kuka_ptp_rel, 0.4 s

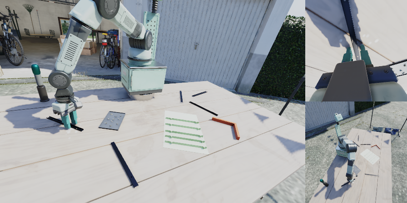R joints 46 62 -19 98 40 27 44, 247 -452 19, 0 0 -100, -69 72 0, 27. Camera 861 -373 451, -77 43 -47, 43 90 11

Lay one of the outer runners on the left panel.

PTP_REL {A1 0.14, A2 0.62, A3 0.25, A4 -0.38, A5 0.16, A6 -0.30, A7 -0.06}
